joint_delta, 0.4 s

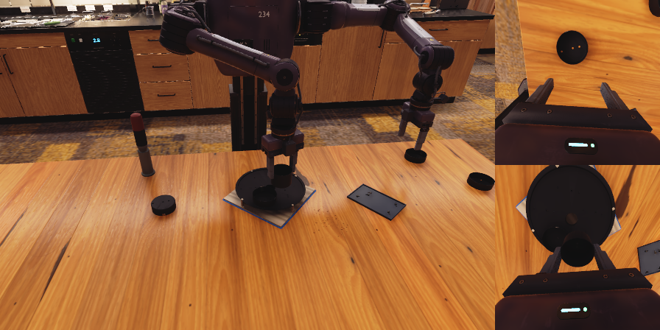R joints 95 1 -110 77 -71 9 147, 480 52 881, 0 2 -100, -34 94 2, 60. L joints 95 103 -110 102 -74 -4 2, 299 541 857, 1 -1 -100, 100 8 1, 92. Torso joints 731. Base. Camera 1248 -107 1420, -83 6 -55, 8 100 -1

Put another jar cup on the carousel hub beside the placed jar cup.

R461440492420508491523490 L454487457382592541430500 B500500500
